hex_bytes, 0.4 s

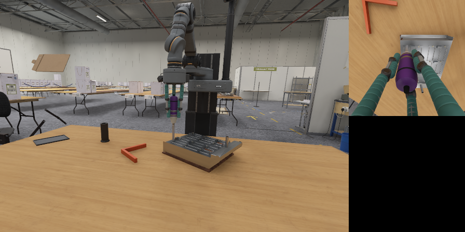R 0 135 744, 0 100 -1, -2 1 100, 36. Base. Camera 1086, 0 19 98, 100 -2 0

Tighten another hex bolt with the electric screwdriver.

800800800800800800FF3800800800
